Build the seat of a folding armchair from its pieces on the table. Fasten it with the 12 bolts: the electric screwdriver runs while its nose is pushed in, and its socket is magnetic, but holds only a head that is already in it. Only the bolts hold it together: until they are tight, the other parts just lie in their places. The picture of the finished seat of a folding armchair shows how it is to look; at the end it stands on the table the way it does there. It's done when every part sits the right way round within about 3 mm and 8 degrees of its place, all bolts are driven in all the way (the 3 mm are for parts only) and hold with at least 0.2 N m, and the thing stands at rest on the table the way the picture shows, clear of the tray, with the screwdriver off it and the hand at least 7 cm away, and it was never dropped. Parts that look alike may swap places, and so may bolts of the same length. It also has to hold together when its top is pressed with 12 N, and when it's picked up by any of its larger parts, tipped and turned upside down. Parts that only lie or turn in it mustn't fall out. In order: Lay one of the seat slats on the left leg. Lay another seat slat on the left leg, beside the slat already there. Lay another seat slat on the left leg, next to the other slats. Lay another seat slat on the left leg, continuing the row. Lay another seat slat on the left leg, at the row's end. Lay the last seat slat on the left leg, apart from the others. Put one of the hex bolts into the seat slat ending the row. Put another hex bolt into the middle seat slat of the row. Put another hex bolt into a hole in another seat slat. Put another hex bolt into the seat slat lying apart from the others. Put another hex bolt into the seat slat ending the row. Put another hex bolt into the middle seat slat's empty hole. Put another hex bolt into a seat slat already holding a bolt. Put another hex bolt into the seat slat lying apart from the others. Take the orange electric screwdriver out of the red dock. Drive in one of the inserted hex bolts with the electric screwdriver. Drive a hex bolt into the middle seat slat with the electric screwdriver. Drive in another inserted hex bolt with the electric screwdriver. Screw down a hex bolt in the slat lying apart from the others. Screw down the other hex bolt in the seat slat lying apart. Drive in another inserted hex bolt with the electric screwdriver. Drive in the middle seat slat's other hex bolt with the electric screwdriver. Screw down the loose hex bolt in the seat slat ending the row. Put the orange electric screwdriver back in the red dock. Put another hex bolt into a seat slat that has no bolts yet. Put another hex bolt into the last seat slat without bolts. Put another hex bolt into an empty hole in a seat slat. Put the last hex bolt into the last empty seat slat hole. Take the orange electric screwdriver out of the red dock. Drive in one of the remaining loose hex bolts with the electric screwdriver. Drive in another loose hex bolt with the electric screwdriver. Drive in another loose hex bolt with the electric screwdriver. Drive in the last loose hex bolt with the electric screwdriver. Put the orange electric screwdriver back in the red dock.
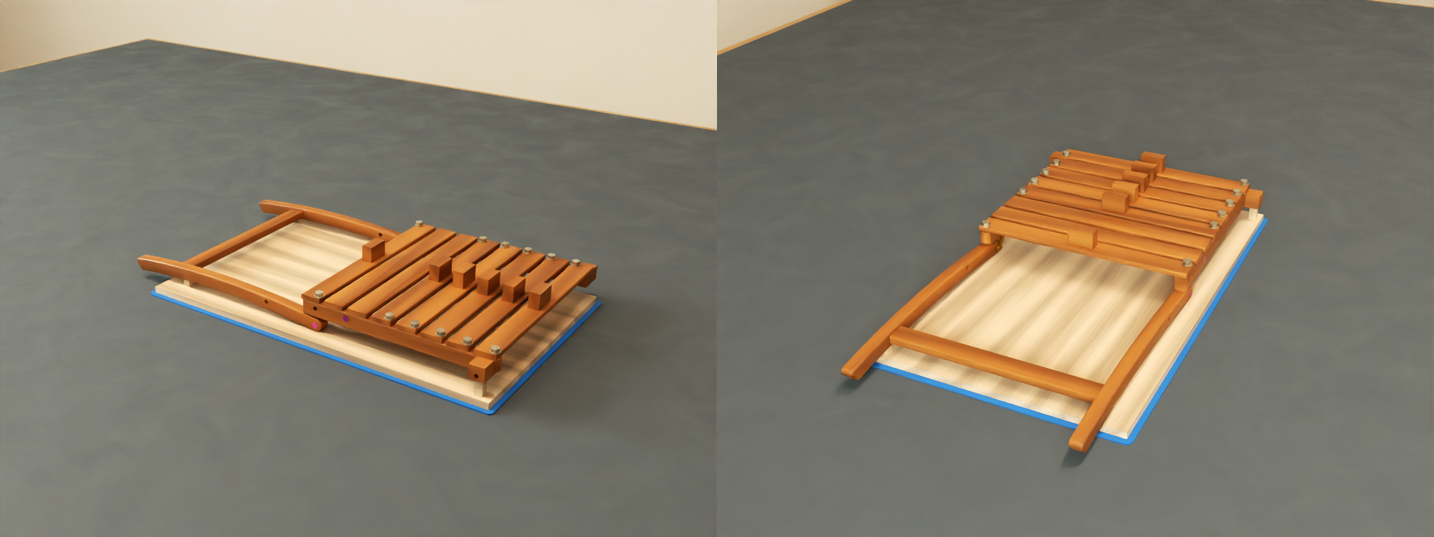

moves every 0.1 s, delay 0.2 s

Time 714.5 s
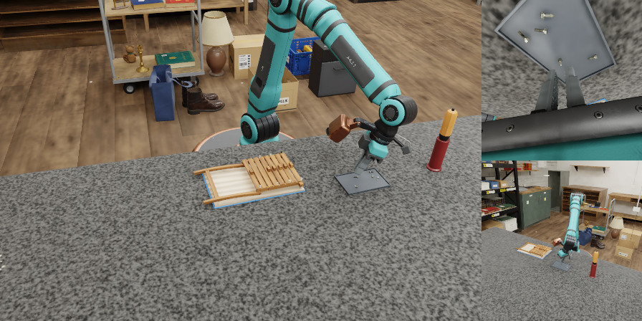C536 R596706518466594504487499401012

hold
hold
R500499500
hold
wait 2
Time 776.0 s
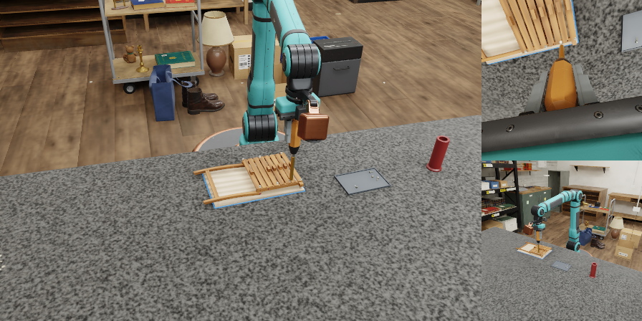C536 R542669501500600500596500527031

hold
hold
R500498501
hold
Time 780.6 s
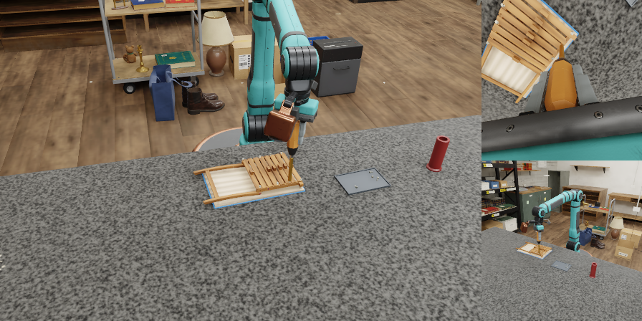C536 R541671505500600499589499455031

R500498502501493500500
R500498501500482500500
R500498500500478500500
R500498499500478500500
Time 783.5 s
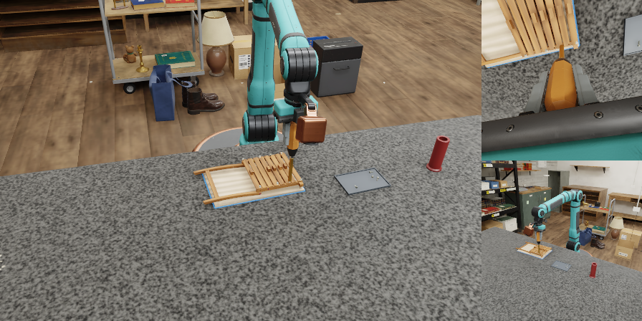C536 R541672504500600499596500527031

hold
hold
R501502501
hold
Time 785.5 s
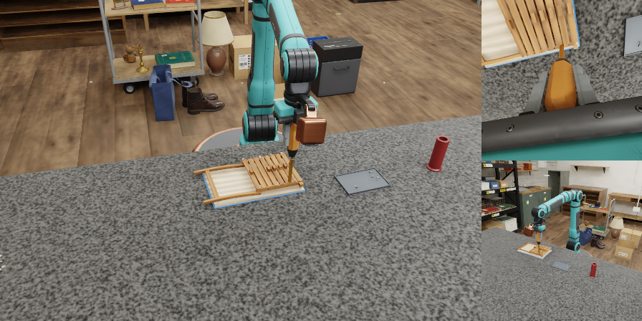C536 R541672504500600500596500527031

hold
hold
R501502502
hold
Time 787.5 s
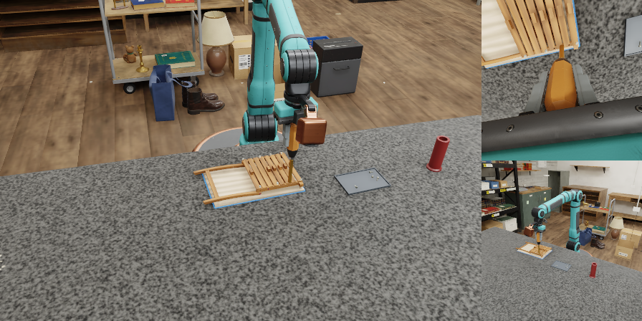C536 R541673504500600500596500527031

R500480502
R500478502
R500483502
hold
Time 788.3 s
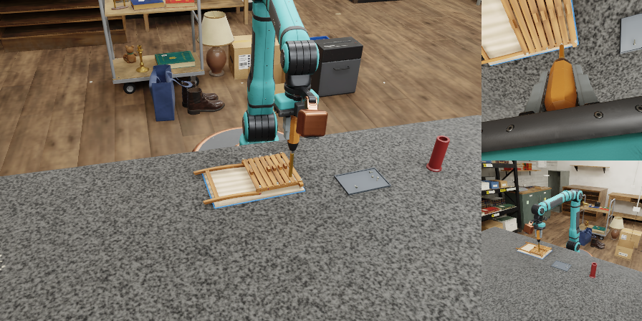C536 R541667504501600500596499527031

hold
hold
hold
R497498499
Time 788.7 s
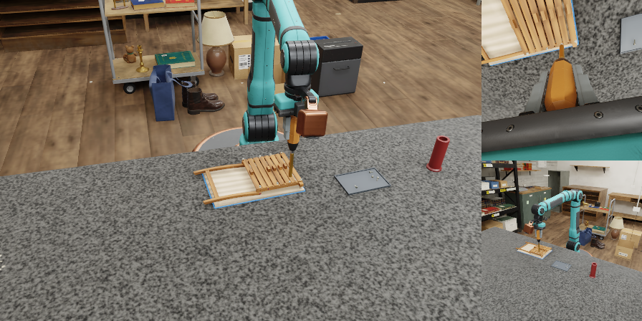C536 R541667504501600500596499527031

R489498493
R482500488
R479504487
R483506490
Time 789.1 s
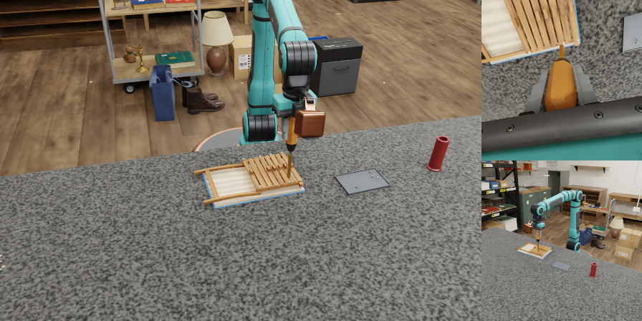C536 R538667502501600500596499527031

R490503495
hold
hold
hold
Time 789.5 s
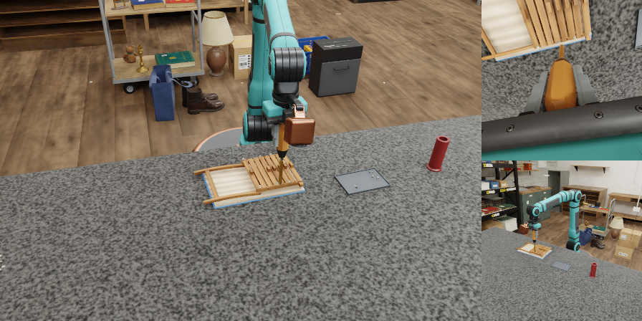C536 R533669499501600500596499527031

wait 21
R500498502
R498499505
R496499508
R496499508
R497499506
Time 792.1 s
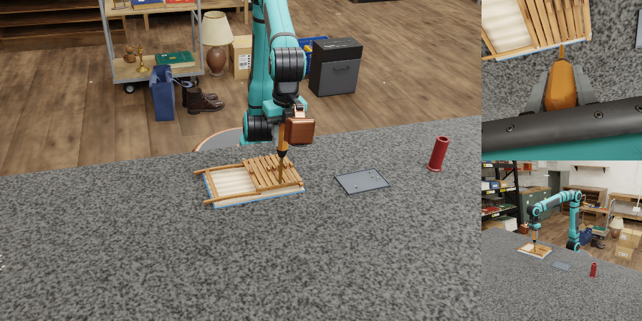C536 R533669500501600500596499527031

R499501503
R500502502
hold
R500500501500501500500
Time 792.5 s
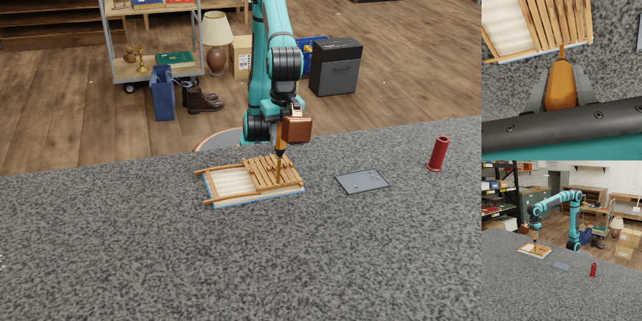C536 R532670501501600500596499527031

R500499501500508500500
R500498501500516500500
R501498501500521500500
R501498501500522499500
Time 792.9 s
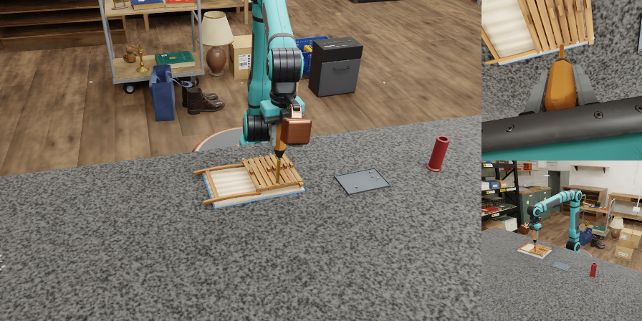C536 R532671501500600500598500521031

R501498502499522500500
R500499502499522500500
R501499502499522500500
R500498501500522499500
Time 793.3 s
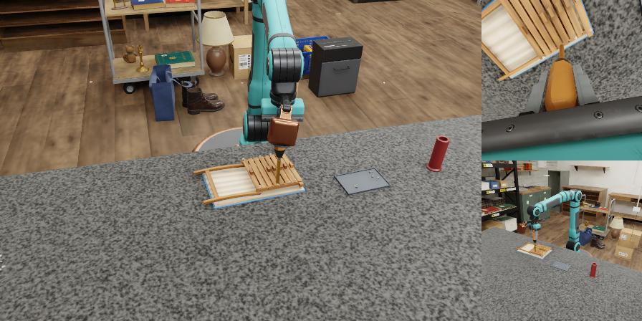C536 R532671501500600500600500492031

R501498501500522499500
R500498501500522499500
R501499501500522500500
R500498501500519500500
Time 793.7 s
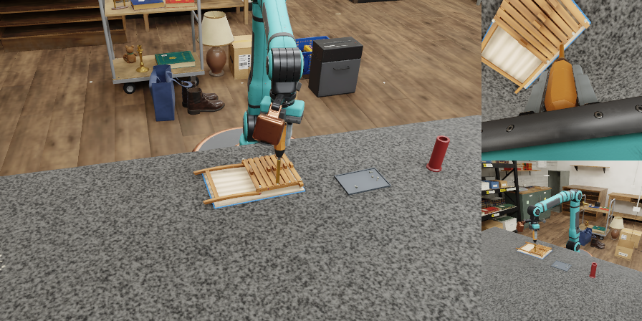C536 R532670502501600499593499464031

R501498501500505500500
R501498501500490500500
R501498501500481500500
R501498501499478500500
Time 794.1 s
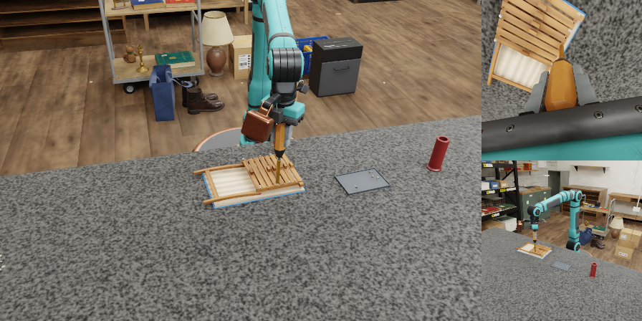C536 R532671502500600500586500449031

R501498502499478500500
R502498503499478500500
R500498502500478500500
R499498501500478500500
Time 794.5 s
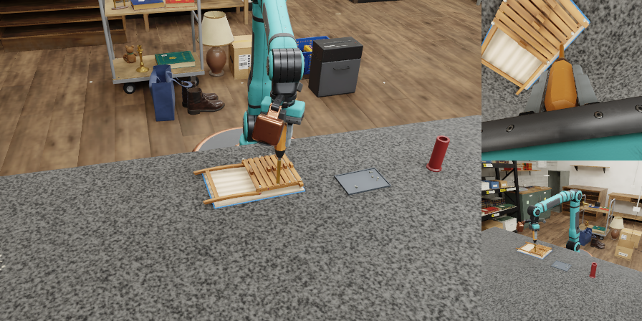C536 R532671501500600499596500472031

R499498500500478500500
R501498500500478500500
R501498501499478500500
R500499501499479500500
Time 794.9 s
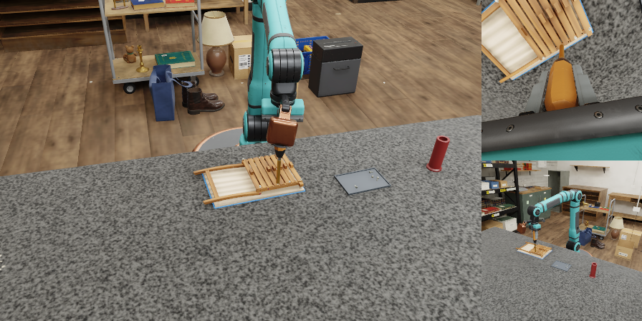C536 R532671501501600500600499504031

R500499502499486500500
hold
R500498501
R500498501500500500500
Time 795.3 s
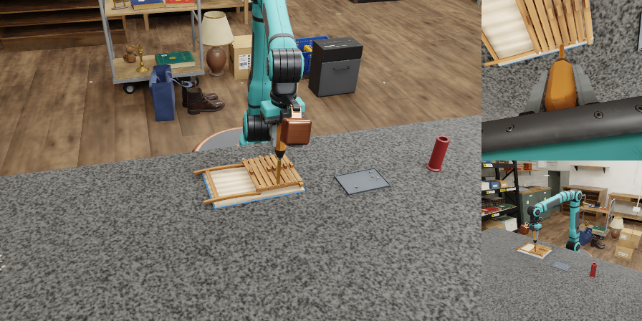C536 R532671502501600500596500527031

hold
hold
hold
hold
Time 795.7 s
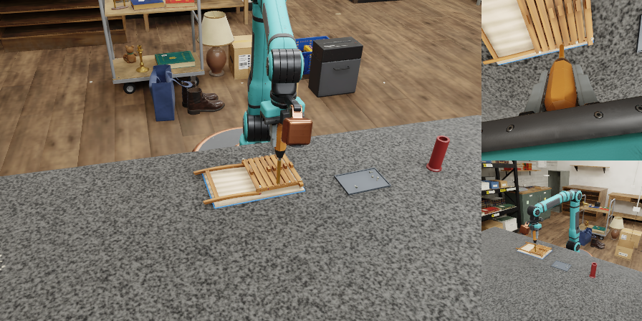C536 R532671501501600500596499527031

R500500501
R500503502
R500506502
hold
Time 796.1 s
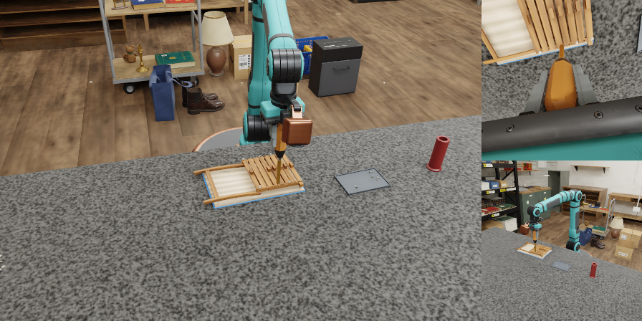C536 R532671502501600500596499527031

R501502501
hold
hold
hold
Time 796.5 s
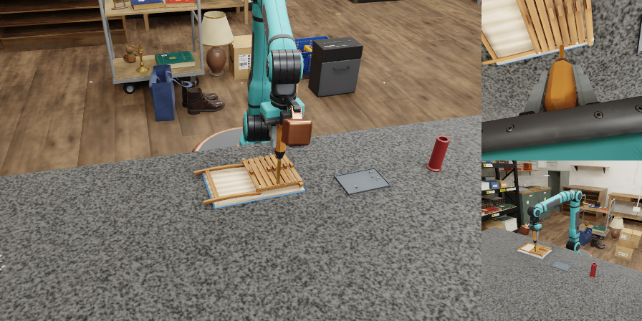C536 R532672502500600499596500527031

hold
R500501501
hold
hold
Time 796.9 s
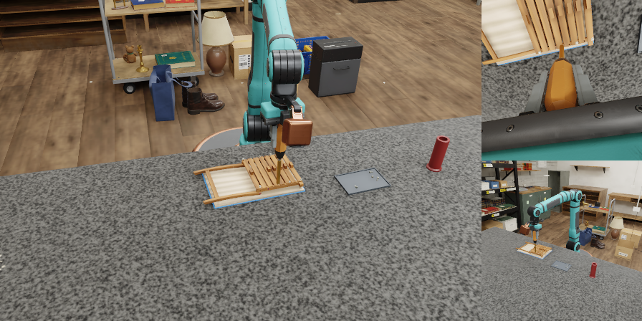C536 R532672502500600500596500527031

hold
hold
hold
hold
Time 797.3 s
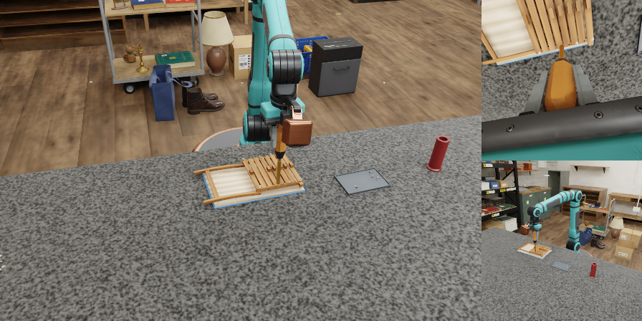C536 R532672502501600500596500527031

hold
hold
hold
hold
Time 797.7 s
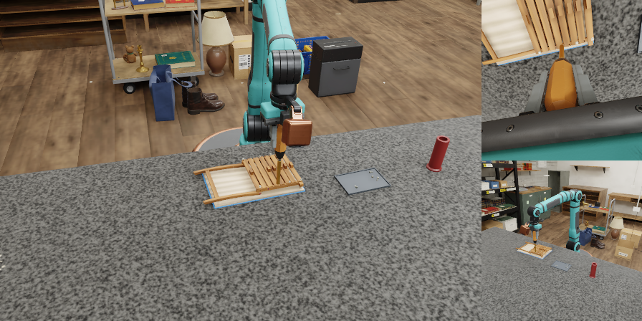C536 R532672502501600500596500527031

hold
R500502501
hold
hold
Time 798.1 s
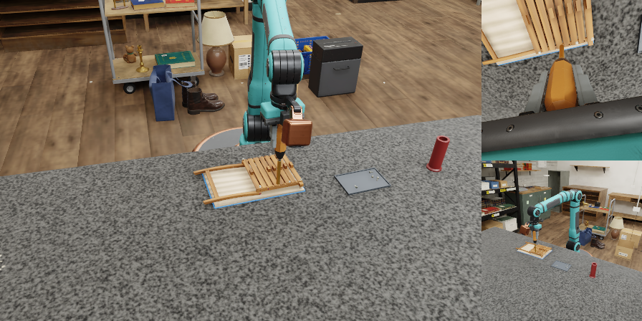C536 R532672502501600500596500527031

hold
R500502502
hold
hold
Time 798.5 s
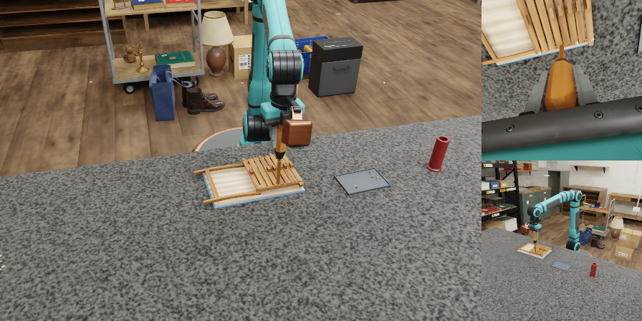C536 R532672502501600500596499527031

hold
hold
R500502501
hold
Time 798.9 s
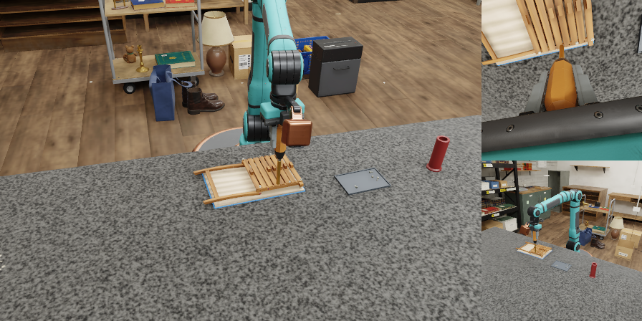C536 R532672502501600499596500527031

hold
hold
hold
R500502501
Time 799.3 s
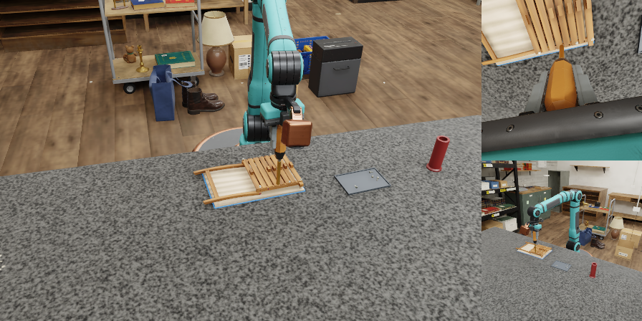C536 R532672502501600500596499527031

hold
hold
hold
hold
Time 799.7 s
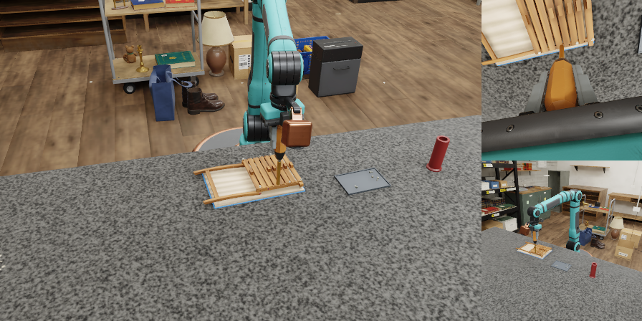C536 R532673502501600500596499527031

R500502502
hold
hold
hold
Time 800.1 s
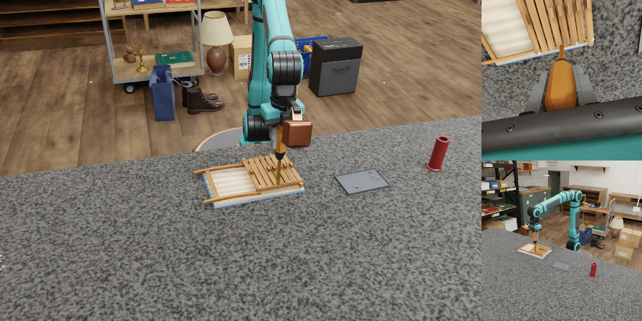C536 R532673502501600500596499527031

hold
hold
hold
hold
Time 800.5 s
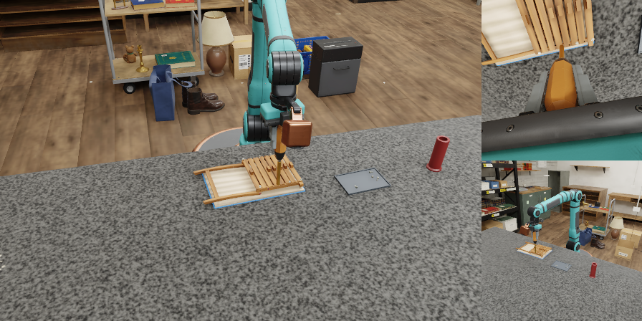C536 R532673502501600499596500527031

hold
hold
hold
R500501501
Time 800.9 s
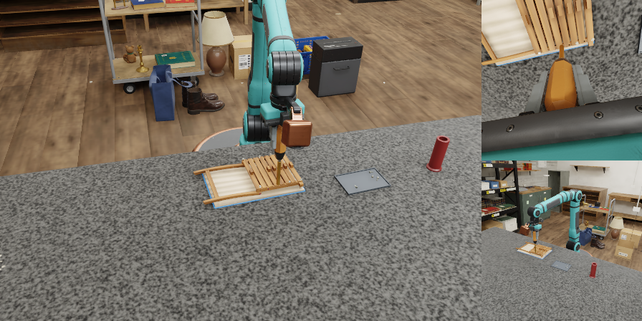C536 R532673502501600499596499527031

R500491502
R499479502
R499478503
hold
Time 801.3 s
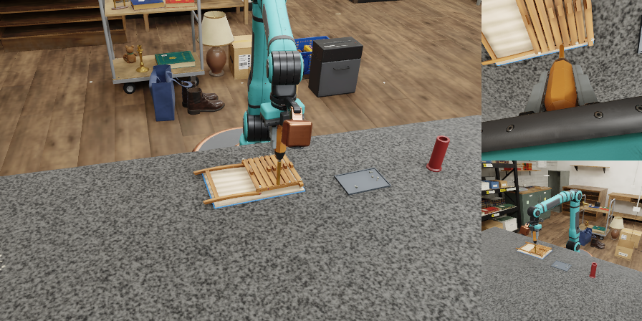C536 R532671502501600500596499527031

hold
hold
R501497501
hold
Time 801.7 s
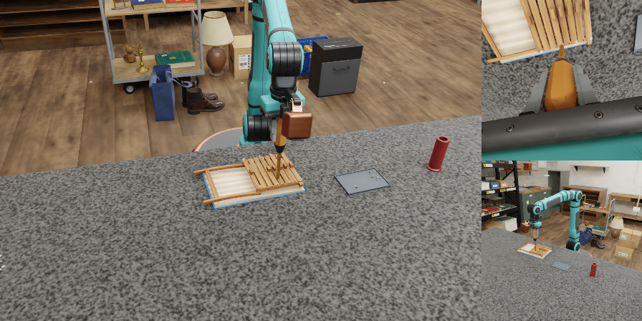C536 R532667502501600500596500527031

hold
hold
R500498501
hold
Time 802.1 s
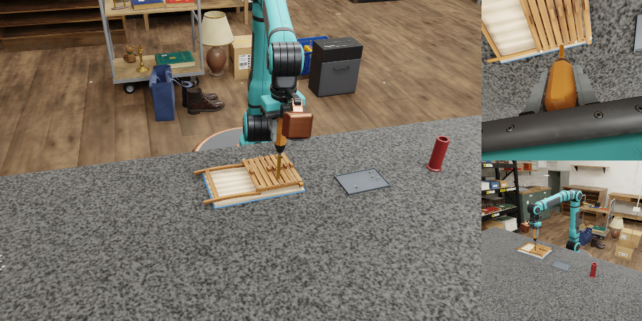C536 R532667502501600500596500527031

hold
hold
hold
hold
hold
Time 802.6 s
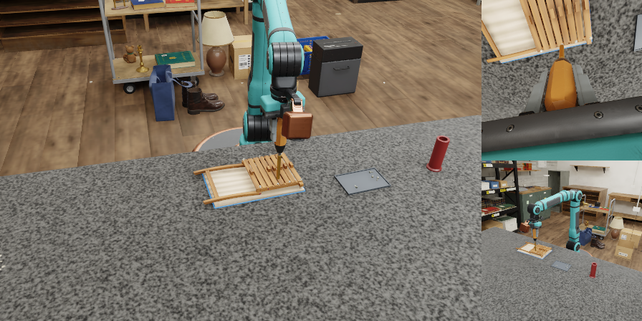C536 R532667502501600500596500527031

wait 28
R496497499
R489497495
R480498490
R473500486
R473502486
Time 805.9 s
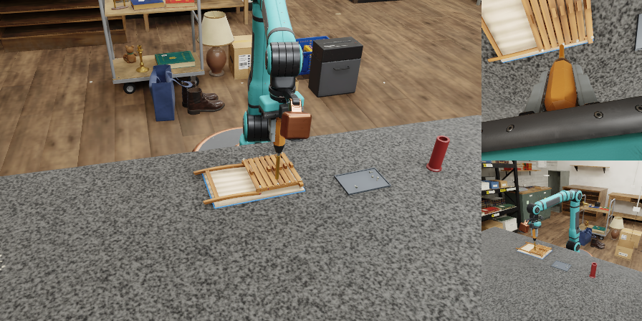C536 R529667500501600500596499527031

R479505489
R488504494
hold
R499498501
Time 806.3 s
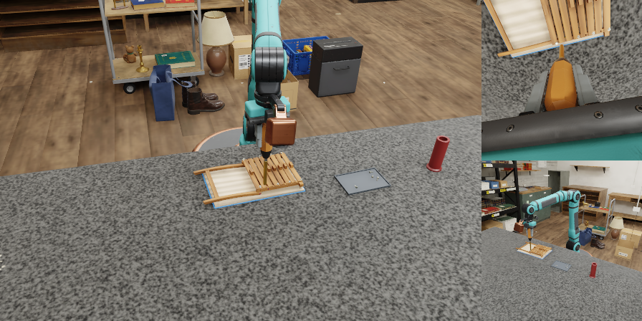C536 R521668496501600500596499527031

hold
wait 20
R500498502
R499498505
R497499508
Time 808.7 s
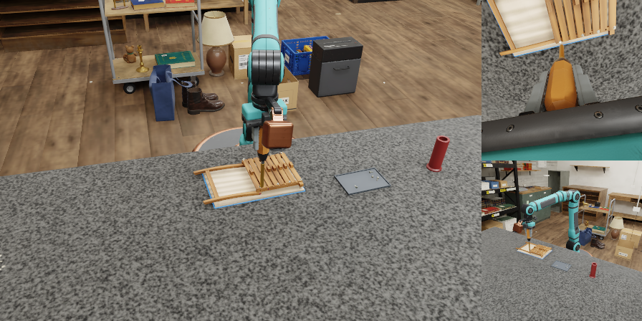C536 R520669495501600500596499527031

R497499508
hold
R500500503
R500501502
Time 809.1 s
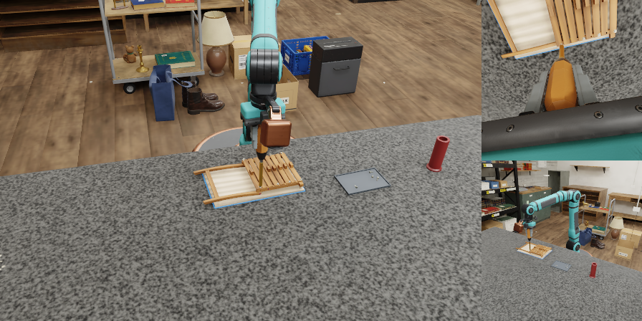C536 R519669497501600500596499527031

R500501502
R500500501500501500500
R500499501500507500500
R501499501500515500500
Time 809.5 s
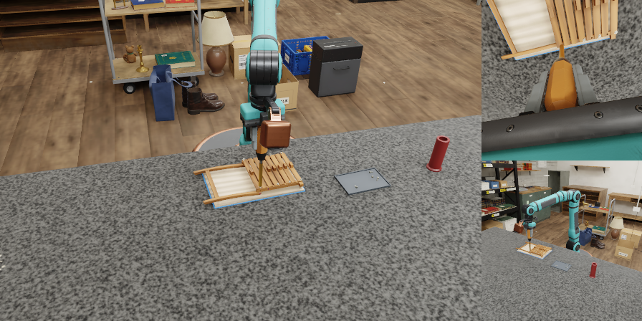C536 R519670497501600500596499527031

R501499501500520500500
R501499501500522500500
R500498501500522500500
R500498501499522500500
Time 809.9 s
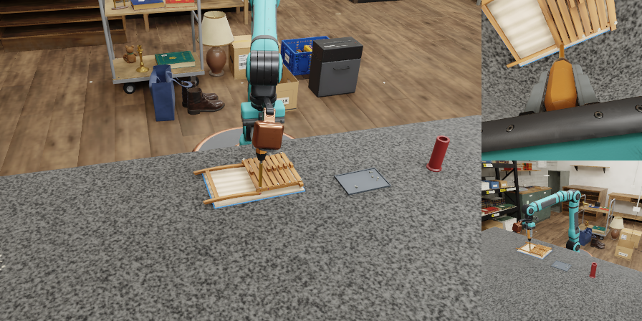C536 R519671497500600500600500508031

R500498502499522500500
R500498502499522500500
R500498501500522500500
R501498501500522500500
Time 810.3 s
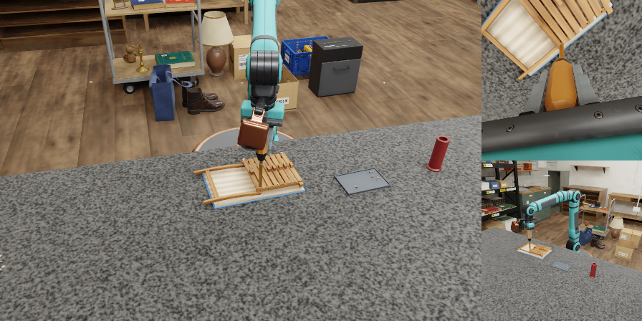C536 R519671497500600499598500479031

R501498501500522500500
R501498501500520500500
R500498501500507500500
R500499501499492500500
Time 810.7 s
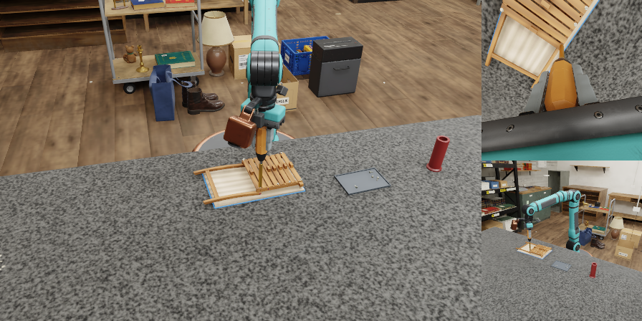C536 R519671497500600500587500451031

R500499502499481500500
R500498502499478500500
R500498503500478500500
R500498503500478500500
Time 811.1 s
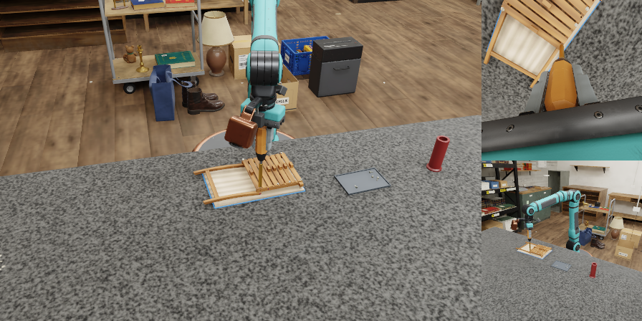C536 R519671498500600499593500464031

R500498502500478500500
R500498500500478500500
R500498500500478500500
R501498501499478500500
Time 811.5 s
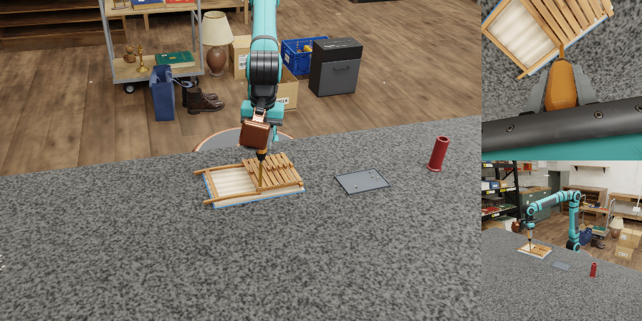C536 R519671498500600500600500492031

R501499502499478500500
R500498502499479500500
R500498501500485500500
hold
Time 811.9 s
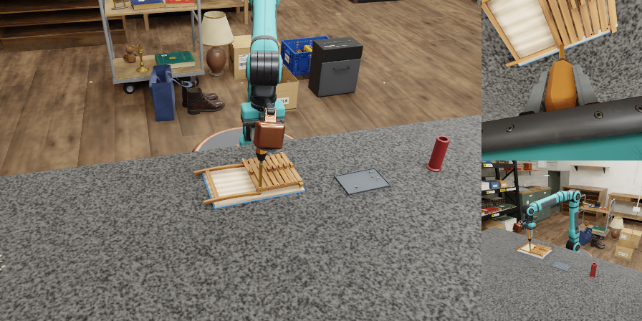C536 R519671498500600500598500521031

hold
hold
hold
hold
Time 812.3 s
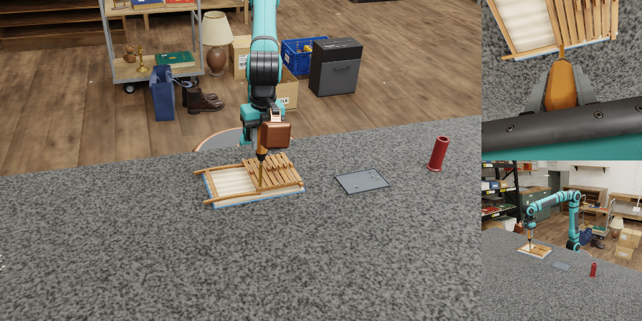C536 R519671498500600500596500527031

hold
R500500501
R500502502
R500504502
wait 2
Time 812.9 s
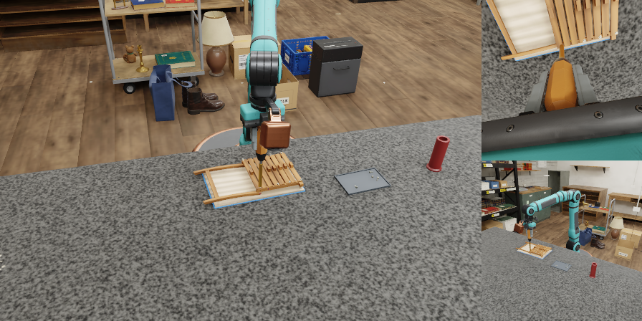C536 R519671498501600500596500527031

R501501501
hold
hold
hold
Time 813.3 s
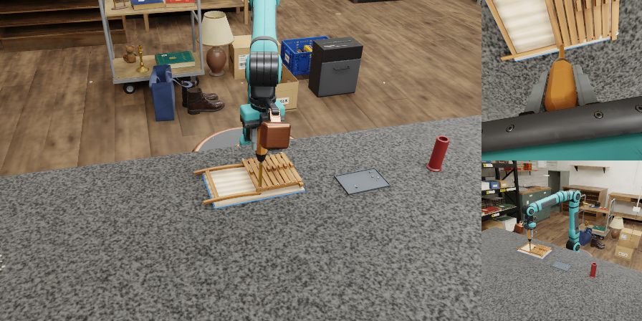C536 R519672498500600500596500527031

hold
R500502501
hold
hold
